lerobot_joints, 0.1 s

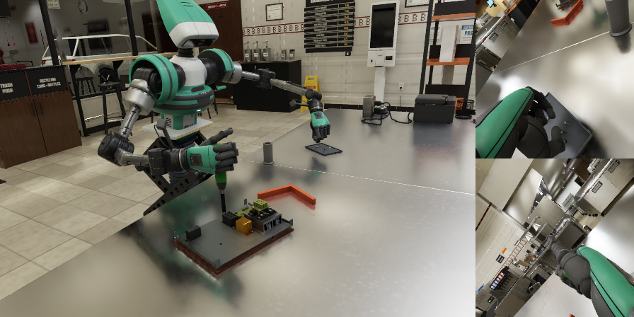R joints 4 43 21 90 130 -38 7, 562 -420 224, 50 87 6, 86 -50 8, 0, tips 66 95 80, 22 46 77, 5 45 77, -12 43 75, -29 45 75. L joints 65 65 -68 91 99 -49 -40, 540 275 31, 0 0 -100, -58 81 0, 6, tips 17 -32 106, 18 -62 108, 7 -44 74, -10 -40 66, -22 -39 59. Torso joints 209. Base. Camera 1034 -1159 484, -51 80 -32, 85 52 -6
{"right_j1.pos": 4.2, "right_j2.pos": 43.5, "right_j3.pos": 21.3, "right_j4.pos": 90.1, "right_j5.pos": 129.9, "right_j6.pos": -38.4, "right_j7.pos": 6.7, "right_grip.pos": 0, "right_thumb_x.pos": 66.2, "right_thumb_y.pos": 94.7, "right_thumb_z.pos": 80.0, "right_index_x.pos": 22.0, "right_index_y.pos": 46.4, "right_index_z.pos": 77.5, "right_middle_x.pos": 4.7, "right_middle_y.pos": 44.5, "right_middle_z.pos": 76.6, "right_ring_x.pos": -11.6, "right_ring_y.pos": 42.7, "right_ring_z.pos": 75.5, "right_little_x.pos": -28.7, "right_little_y.pos": 44.9, "right_little_z.pos": 75.1, "left_j1.pos": 64.8, "left_j2.pos": 65.2, "left_j3.pos": -68.1, "left_j4.pos": 91.1, "left_j5.pos": 98.9, "left_j6.pos": -49.4, "left_j7.pos": -40.4, "left_grip.pos": 6, "left_thumb_x.pos": 17.5, "left_thumb_y.pos": -31.9, "left_thumb_z.pos": 106.1, "left_index_x.pos": 17.8, "left_index_y.pos": -61.8, "left_index_z.pos": 107.9, "left_middle_x.pos": 6.7, "left_middle_y.pos": -43.8, "left_middle_z.pos": 73.7, "left_ring_x.pos": -10.1, "left_ring_y.pos": -40.1, "left_ring_z.pos": 65.9, "left_little_x.pos": -21.7, "left_little_y.pos": -38.9, "left_little_z.pos": 59.3, "t1.pos": 209.0, "forward.pos": 0.0, "left.pos": 0.0, "turn_left.pos": 0.0}

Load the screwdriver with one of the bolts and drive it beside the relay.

{"right_j1.pos": 4.7, "right_j2.pos": 43.1, "right_j3.pos": 21.0, "right_j4.pos": 89.2, "right_j5.pos": 129.7, "right_j6.pos": -38.9, "right_j7.pos": 5.9, "right_grip.pos": 0, "right_thumb_x.pos": 64.5, "right_thumb_y.pos": 95.2, "right_thumb_z.pos": 80.4, "right_index_x.pos": 22.2, "right_index_y.pos": 46.5, "right_index_z.pos": 74.3, "right_middle_x.pos": 4.7, "right_middle_y.pos": 44.8, "right_middle_z.pos": 73.0, "right_ring_x.pos": -11.7, "right_ring_y.pos": 43.2, "right_ring_z.pos": 72.5, "right_little_x.pos": -28.8, "right_little_y.pos": 44.8, "right_little_z.pos": 74.0, "left_j1.pos": 64.8, "left_j2.pos": 65.3, "left_j3.pos": -68.1, "left_j4.pos": 91.1, "left_j5.pos": 99.0, "left_j6.pos": -49.4, "left_j7.pos": -40.4, "left_grip.pos": 6, "left_thumb_x.pos": 17.5, "left_thumb_y.pos": -31.9, "left_thumb_z.pos": 106.9, "left_index_x.pos": 18.0, "left_index_y.pos": -61.4, "left_index_z.pos": 107.8, "left_middle_x.pos": 6.6, "left_middle_y.pos": -43.8, "left_middle_z.pos": 73.8, "left_ring_x.pos": -10.0, "left_ring_y.pos": -40.3, "left_ring_z.pos": 65.7, "left_little_x.pos": -21.4, "left_little_y.pos": -39.3, "left_little_z.pos": 59.0, "t1.pos": 209.1, "forward.pos": 0.0, "left.pos": -0.2, "turn_left.pos": 0.0}
